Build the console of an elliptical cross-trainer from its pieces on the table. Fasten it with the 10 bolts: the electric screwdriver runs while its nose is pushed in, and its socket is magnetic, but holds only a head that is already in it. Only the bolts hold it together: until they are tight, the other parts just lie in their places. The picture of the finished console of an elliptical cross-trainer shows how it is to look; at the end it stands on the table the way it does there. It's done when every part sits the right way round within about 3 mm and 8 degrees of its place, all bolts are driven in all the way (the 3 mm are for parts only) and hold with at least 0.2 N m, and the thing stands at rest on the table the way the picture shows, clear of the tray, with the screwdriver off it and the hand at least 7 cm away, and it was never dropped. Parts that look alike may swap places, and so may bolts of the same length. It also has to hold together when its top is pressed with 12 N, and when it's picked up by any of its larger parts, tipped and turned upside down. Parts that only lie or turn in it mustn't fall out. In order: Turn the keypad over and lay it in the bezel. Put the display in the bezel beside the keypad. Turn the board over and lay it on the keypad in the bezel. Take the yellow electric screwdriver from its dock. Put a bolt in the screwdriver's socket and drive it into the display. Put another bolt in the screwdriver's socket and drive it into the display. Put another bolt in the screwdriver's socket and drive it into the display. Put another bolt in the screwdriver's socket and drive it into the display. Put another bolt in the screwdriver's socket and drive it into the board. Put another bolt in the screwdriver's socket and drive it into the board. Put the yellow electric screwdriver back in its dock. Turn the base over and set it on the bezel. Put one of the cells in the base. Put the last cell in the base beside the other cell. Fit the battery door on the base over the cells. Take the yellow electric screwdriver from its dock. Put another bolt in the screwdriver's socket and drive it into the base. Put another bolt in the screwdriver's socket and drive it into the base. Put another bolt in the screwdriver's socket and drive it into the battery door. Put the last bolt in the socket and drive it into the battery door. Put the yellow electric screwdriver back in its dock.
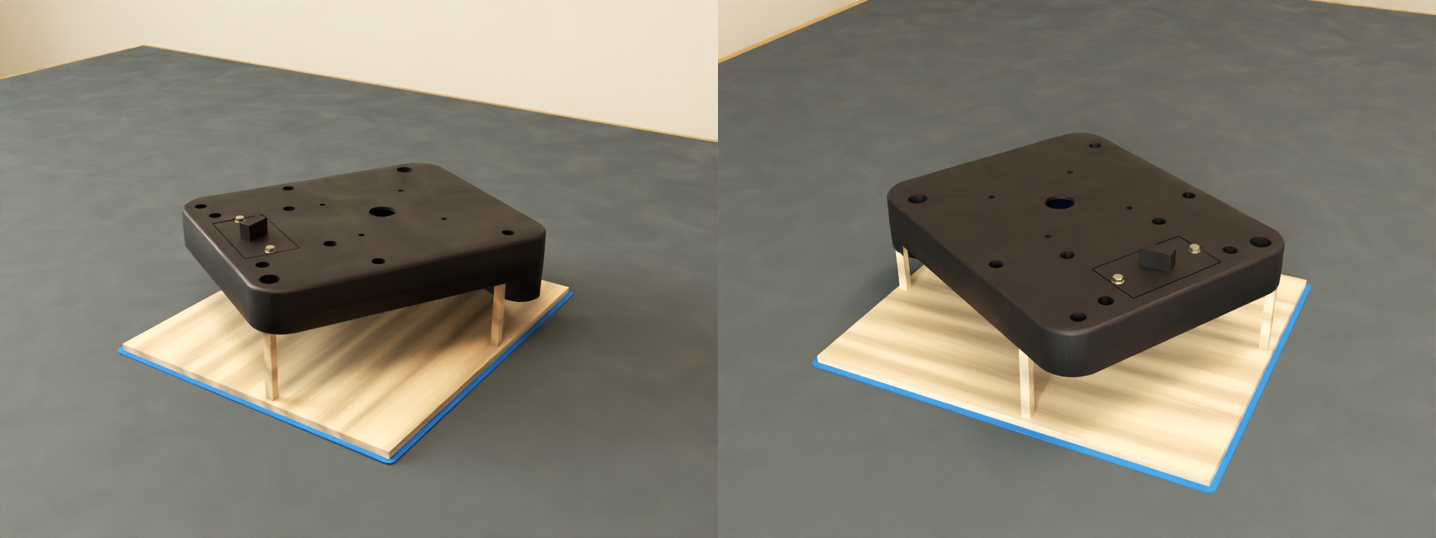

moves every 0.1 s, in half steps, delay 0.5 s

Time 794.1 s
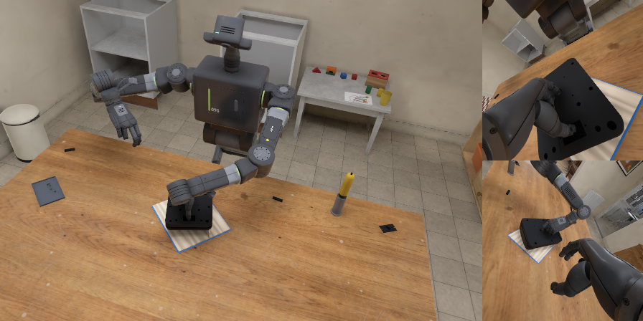C540 R408707523500600500569500428058t515510624i524583626m507584625r490540566l479539560e364702596 L466758485503600500505500400046t515495625i515413625m507455562r490457556l478458551e527704496

hold
hold
hold
hold
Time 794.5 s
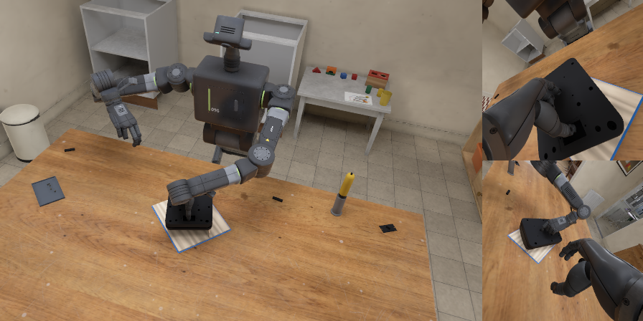C540 R408707523500600500569500428058t515510624i524583626m507584625r490540566l479539560e364702596 L466758485503600500505500400046t515495625i515413625m507455562r490457556l478458551e527704496

hold
hold
hold
hold
hold
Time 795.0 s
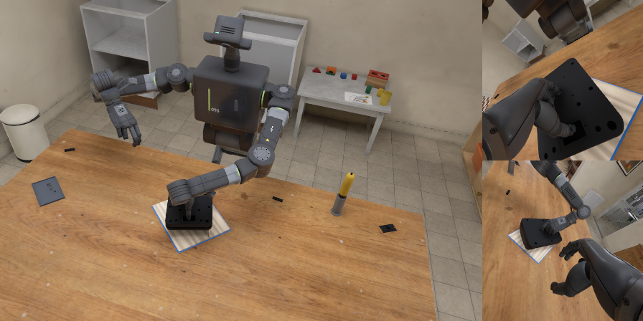C540 R408707523500600500569500428058t515510624i524583626m507584625r490540566l479539560e364702596 L466758485503600500505500400046t515495625i515413625m507455562r490457556l478458551e527704496

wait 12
L501498502
L501500502
L501504502501502502500
L502504501
L502504501
L502504499
L502504499
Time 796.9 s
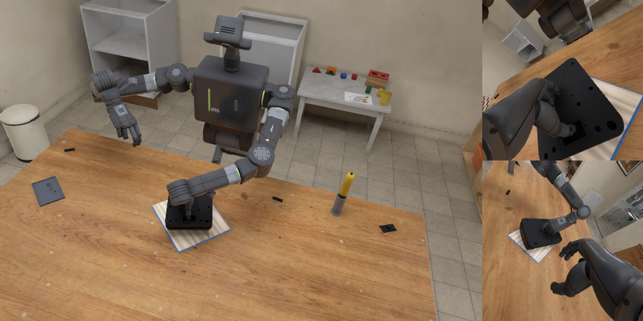C540 R408707523500600500569500428058t515510624i524583626m507584625r490540566l479539560e364702596 L465758485503600500505500400046t515495625i515413625m507455562r490457556l478458551e527704496

hold
L502496501
hold
hold
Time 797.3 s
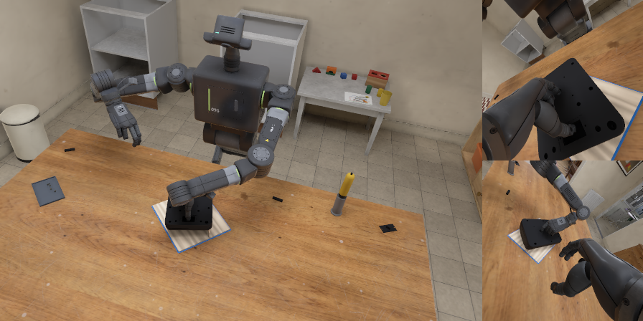C540 R408707523500600500569500428058t515510624i524583626m507584625r490540566l479539560e364702596 L465760485502600501504500400046t515495625i515413625m507455562r490457556l478458551e527705496

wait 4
Lt500493500i500507500
L503500503t500494500i500505500m500500501l500500501
L503504503t500495500i500504500m500500502r500501501
L502506501t500496500i500503500m500500503r500501502l501501502
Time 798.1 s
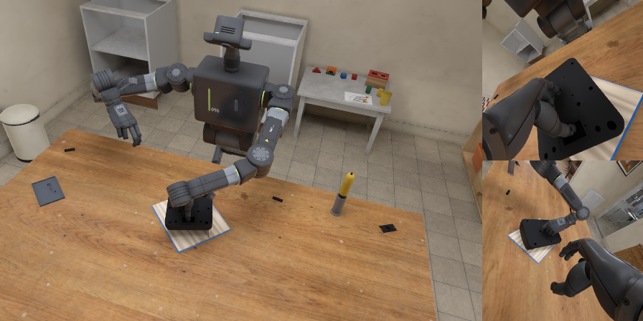C540 R408707523500600500569500428058t515510624i524583626m507584625r490540566l479539560e364702596 L465760485502600500504500400046t515495624i515413625m507455562r490457556l478458551e526705496

L502506501t501496500i501502500m500501503r500501503l501501502
Lm500501503l501501502
L502504501i500502501r500501502l501501502
L504502501t500497501m500500502r500501502
L504502501504500501500l500500502
L504500501508500500500i500502500m500500502r500500501
L502502501508500500500r500500501
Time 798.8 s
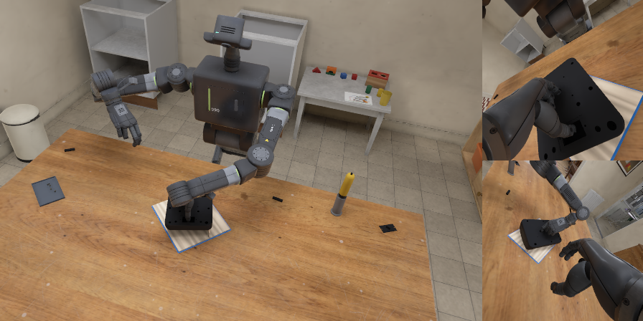C540 R408707523500600500569500428058t515510624i524583626m507584625r490540566l479539560e364702596 L465760485502600500504500400046t515496624i515413625m507456566r490458559l478459553e526705496

L502502499508498500500
L504502499508498500500t500497500
L504502499508500500500
L504502501508500500500
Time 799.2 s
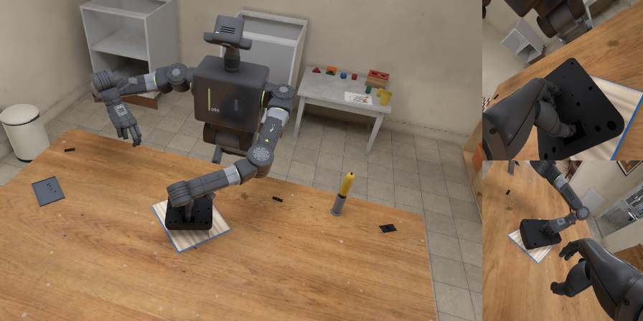C540 R408707523500600500569500428058t515510624i524583626m507584625r490540566l479539560e364702596 L465760485502600501504501400047t515496625i515412626m507456569r490459561l478460555e526705497

L502502501509500502500
L504502501511500501500
L504502499511500501500
L504502499510500499500r500500501
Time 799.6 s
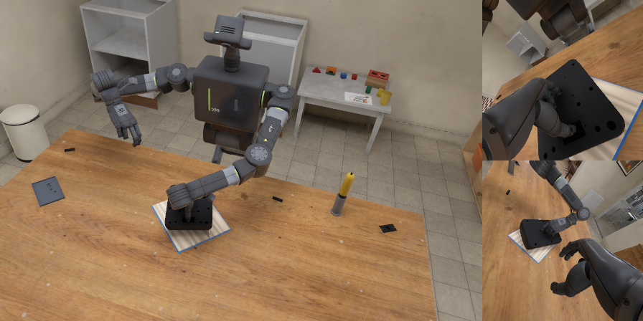C540 R408707523500600500569500428058t515510624i524583626m507584625r490540566l479539560e364702596 L465760485502600505505505400047t515496625i515411626m507456569r490459562l478460556e524705497

Lm500500501
hold
hold
hold
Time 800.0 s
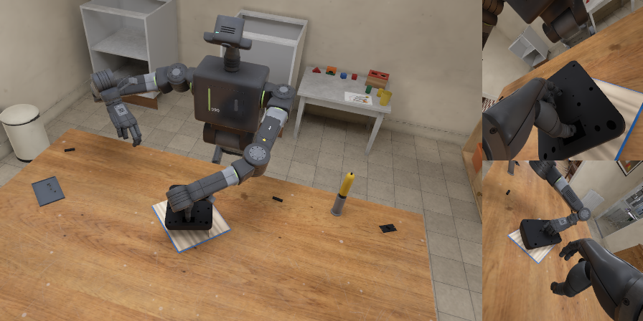C540 R408707523500600500569500428058t515510624i524583626m507584625r490540566l479539560e364702596 L465759485502600509504509401048t515497624i515411625m507456569r490459562l478460556e523705498

hold
Le484556525
Lt500498500i500503500
L505504503508498500500t500499500i500501500
L504504501510498499500t499500500i500499500
L504502501513500500500t500501500i500498500e476478505
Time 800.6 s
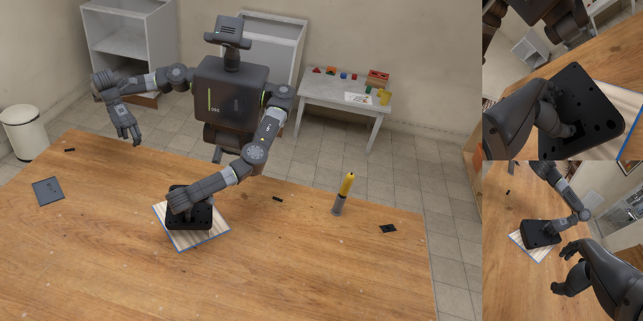C540 R408707523500600500569500428058t515510624i524583626m507584625r490540566l479539560e364702596 L465759484502599511504511401048t515496624i515410625m507456570r490459562l478460556e521705498

L504502501515500500500t500502500i500497500
L504504501516500499500i500498500e461464509
L504502499515500500500
L503500497511498501500e467472510
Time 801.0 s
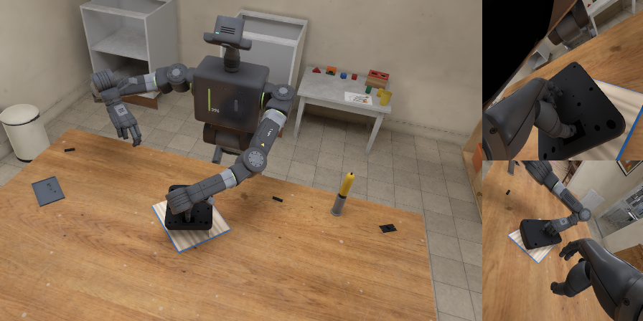C540 R408707523500600500569500428058t515510624i524583626m507584625r490540566l479539560e364702596 L465759484502599513505513401049t515497624i515410625m507456570r490459562l478460556e519711501

L504496501
L506490500t499502500
L507484502e508490493
L506476505m500500501r500500501l500500501
